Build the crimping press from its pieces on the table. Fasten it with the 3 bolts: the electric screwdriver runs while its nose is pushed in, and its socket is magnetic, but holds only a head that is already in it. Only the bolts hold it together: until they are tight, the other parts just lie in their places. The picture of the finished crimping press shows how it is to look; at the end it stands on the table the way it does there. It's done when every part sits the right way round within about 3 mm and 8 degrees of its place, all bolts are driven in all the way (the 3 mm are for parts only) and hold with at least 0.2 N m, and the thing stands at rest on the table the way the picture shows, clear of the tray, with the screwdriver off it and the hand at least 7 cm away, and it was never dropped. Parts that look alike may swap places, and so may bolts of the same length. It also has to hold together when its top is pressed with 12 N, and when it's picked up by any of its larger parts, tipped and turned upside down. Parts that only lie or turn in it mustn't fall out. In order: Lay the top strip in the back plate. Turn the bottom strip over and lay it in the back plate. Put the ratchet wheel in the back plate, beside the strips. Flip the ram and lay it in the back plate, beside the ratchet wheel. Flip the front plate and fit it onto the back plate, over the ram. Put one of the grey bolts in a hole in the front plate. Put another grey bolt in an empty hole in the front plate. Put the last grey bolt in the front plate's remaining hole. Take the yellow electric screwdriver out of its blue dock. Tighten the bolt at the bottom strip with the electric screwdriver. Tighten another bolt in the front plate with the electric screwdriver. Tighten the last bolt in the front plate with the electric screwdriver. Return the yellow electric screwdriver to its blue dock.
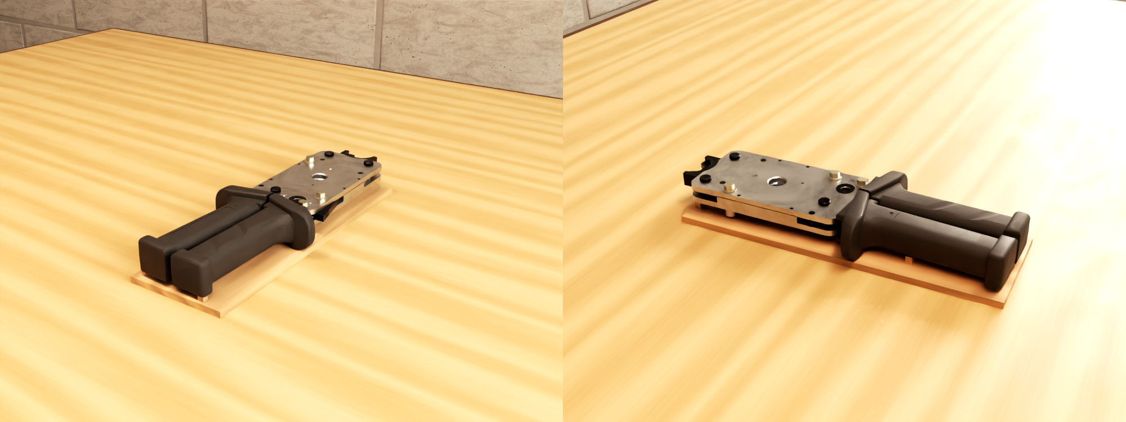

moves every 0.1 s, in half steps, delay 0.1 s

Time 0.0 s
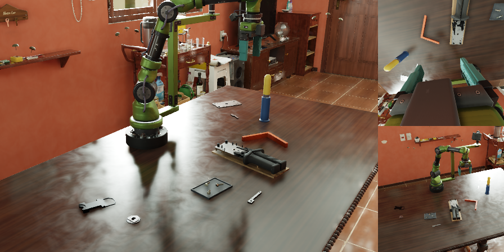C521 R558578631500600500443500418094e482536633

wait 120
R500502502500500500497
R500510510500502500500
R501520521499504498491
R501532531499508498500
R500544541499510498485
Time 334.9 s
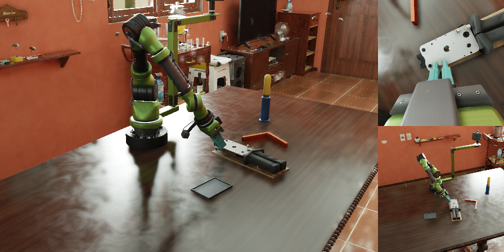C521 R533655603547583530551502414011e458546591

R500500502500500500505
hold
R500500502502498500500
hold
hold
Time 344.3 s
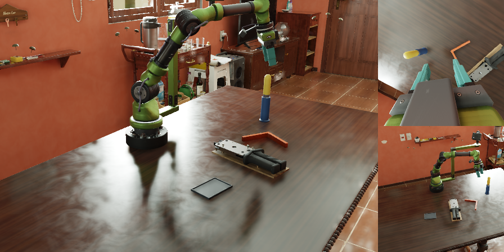C521 R586590666524597508507506400059e506549628

R516542595500510508504
R513542590501510506500
R511538583502510507500
R508530570502508507497
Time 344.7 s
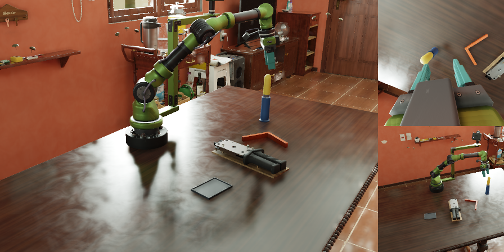C521 R589598684519598506498507400063e514556638

R507526557501506504500
R506520541501504502500
R505514528501502502500
R502506515
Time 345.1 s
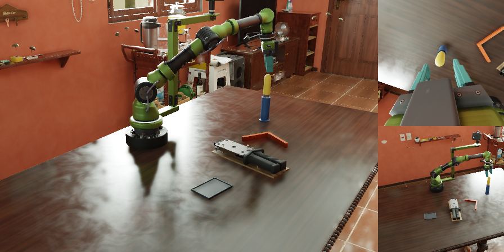C521 R590604697515599506493508401060e519564650

hold
hold
hold
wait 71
R500504500500502500496
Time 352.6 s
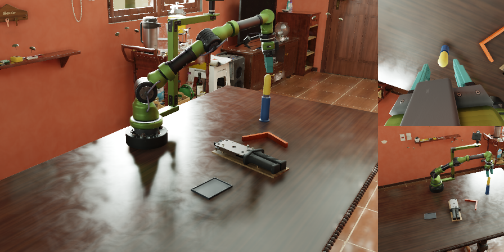C521 R591605699514599507492508401060e520566652

R500514500500502502500
R500528500497500503492
R498542500497500505500
R496552499496500509497
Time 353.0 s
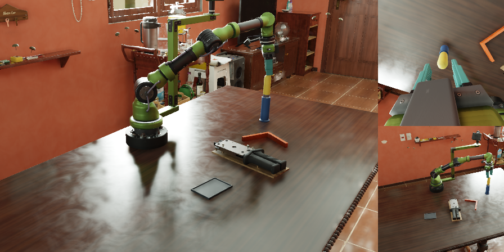C521 R591609699513599505492506401052e521566652

R499562498495500511500
R499566498495500511500
R498560500496500509500
R498550500496500507500
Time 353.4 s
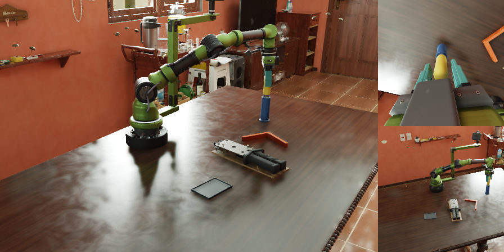C521 R590624698504600501491502400050e524573653

R500536498497500505500
R500522498497500503503
R500510500
hold
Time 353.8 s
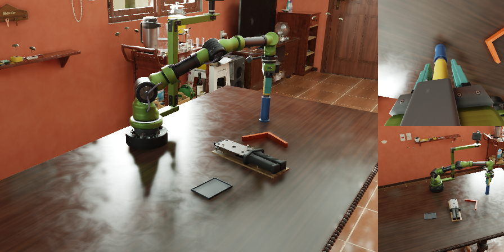C521 R590630698501600499491500400053e526576654

R500500500500500500495
R500500500500500500460
R500500500500500500460
R500500500500500500460
hold
R500498500500500500460
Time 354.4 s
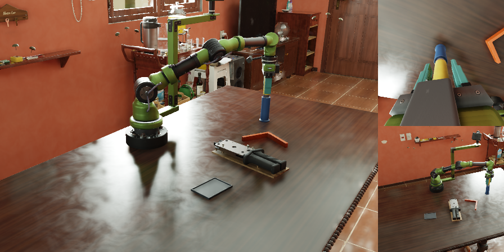C521 R590630698501600499491500400036e526576654

R500500498500500502490
R500500498500500502490
R500500498500500500490
hold
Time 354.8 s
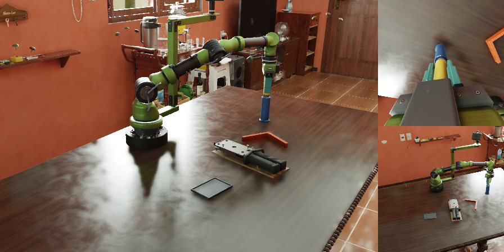C521 R590630698500600500491500400031e526576654

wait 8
R500498500
R500490500
R500478500
R498462500500500498500
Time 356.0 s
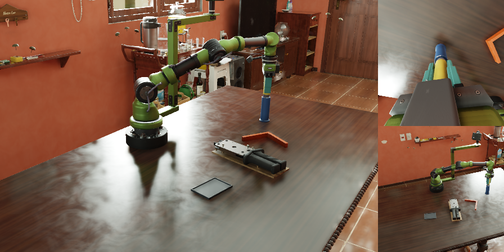C521 R590630698500600500491500400031e526576654

R496448499501500496500
R493438496504500493500e487472485
R489432495504500491500
R487430495505500489500
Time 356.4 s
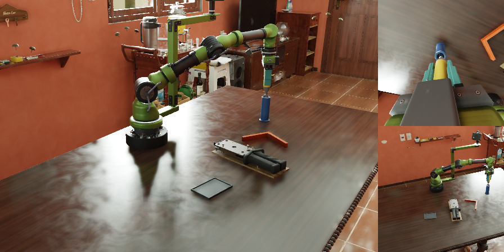C521 R589617697504600501491502400031e523569652

R485432494507500489500
R485442492506500491500
R488452491504500493500
R489464495
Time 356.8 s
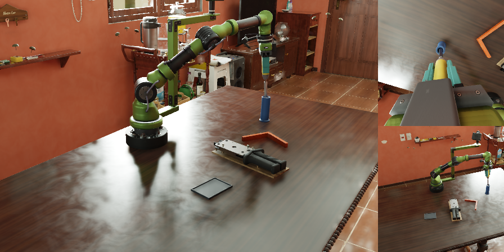C521 R586604696512599505491507401031e517560647

R492474498501500496500
R496486499
hold
hold
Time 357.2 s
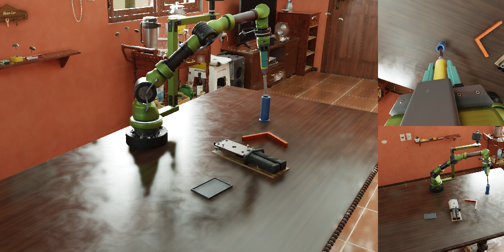C521 R585599695515599506492507401031e515558646

hold
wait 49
R499500496
R493502486
R488502474
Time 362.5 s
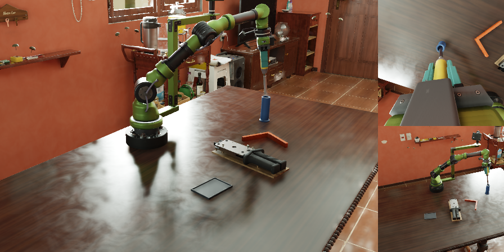C521 R585600695514599506492507401031e515558646

R479504458500502502500
R471506443
R462508429499502504500e458462434
R455510417
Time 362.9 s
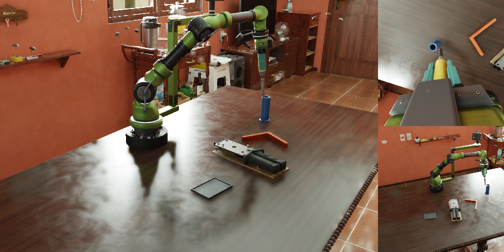C521 R579601684514599506491507401031e508550633

R451512408497502503500
R450514403497502505500
R450514403499502506500
R452514404499502506500e431472471
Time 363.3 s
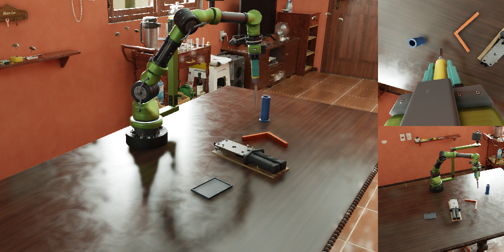C521 R568605664511599504489506401031e492541622

R452514404497502503500
R452516404497502503500
R452516404497504505500
R451516406497504505500
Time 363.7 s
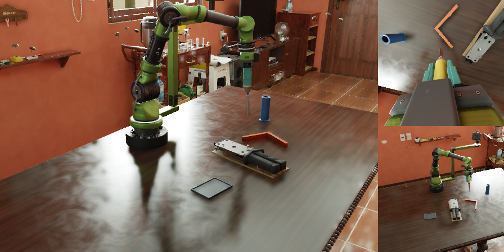C521 R558608643508600503487504401031e477536621

R451514406
R451514406499502504500
R453512406497502505500
R456510413497502505500
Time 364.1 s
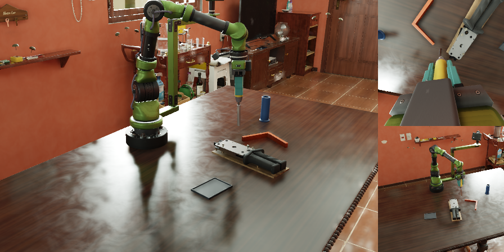C521 R548612624506600502485503401031e470534626

R461510423499502504500
R469510435499502504500
R477512451
R483514467
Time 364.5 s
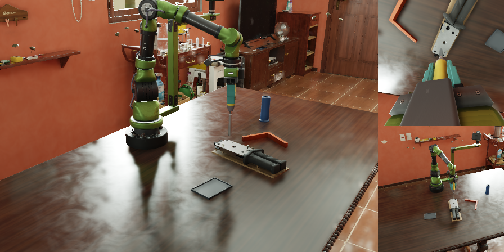C521 R539615606502600501483501401031e467534628

R492516482
R498514493498502500500
R500508498
hold
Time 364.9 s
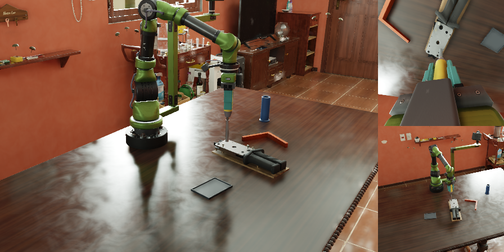C521 R537618602502600500483500401031e467534627

hold
hold
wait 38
R498500501
R491502504
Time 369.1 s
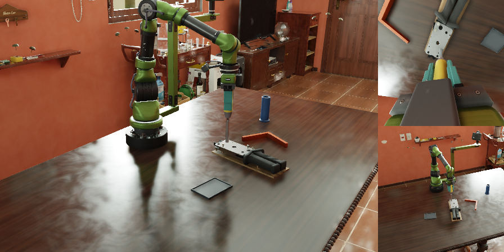C521 R537618602502600500483500401031e467534627

R486502505500500502500
R484504506
R488504505
R494504501
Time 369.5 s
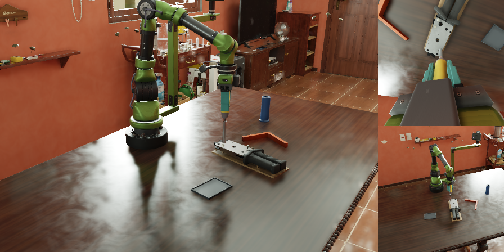C521 R534619604502600499483500402031e466533630

R498504500
R500506500
R501508502
R500510502
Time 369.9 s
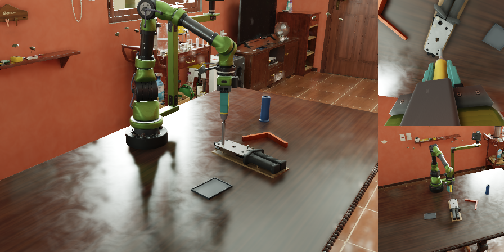C521 R534621603502600499483500402031e466533630

R500510500
R498508500
hold
hold
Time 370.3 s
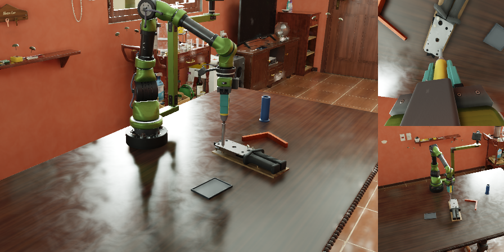C521 R534622604501600499483500401031e466533629

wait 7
R500504500
R500508500
R500512500
hold
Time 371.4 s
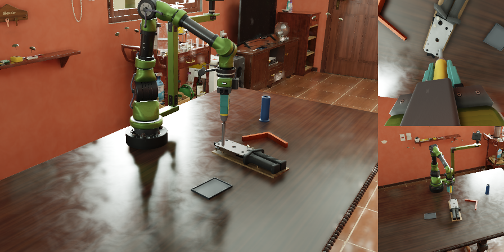C521 R534622603501600499483500401031e467533628

R500508500
R498508500
hold
R498508500
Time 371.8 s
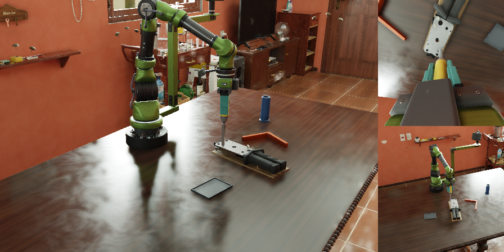C521 R534623603501600499483500401031e467533628

hold
R500510502
hold
hold
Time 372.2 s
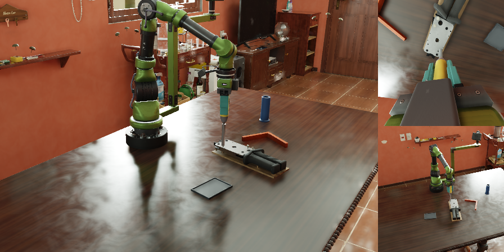C521 R534623604501600499483499401031e467533628

hold
hold
R498508500
hold
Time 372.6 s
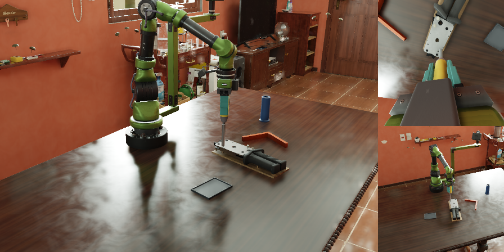C521 R534623604501600499483499401031e467533628

R498508500
R500510500
hold
hold
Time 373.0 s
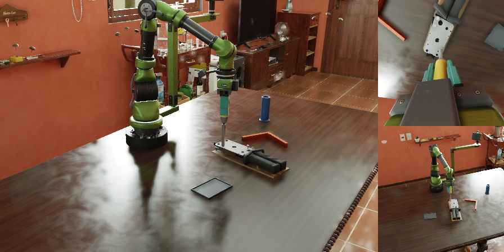C521 R534623603501600499483500401031e467534628

R498510501
hold
hold
hold
